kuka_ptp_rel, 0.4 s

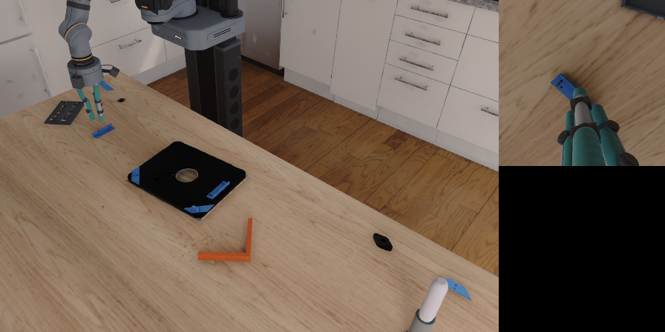R joints -21 11 41 114 -9 30 1, 546 114 825, 0 -1 -100, 5 -100 1, 21. Torso joints 743. Base. Camera 1128 1351 1651, -57 -52 -64, -67 74 0

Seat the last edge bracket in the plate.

PTP_REL {A1 -0.16, A2 0.56, A3 6.01, A4 0.31, A5 2.45, A6 -7.77, A7 1.28}
GRIP(20.8)
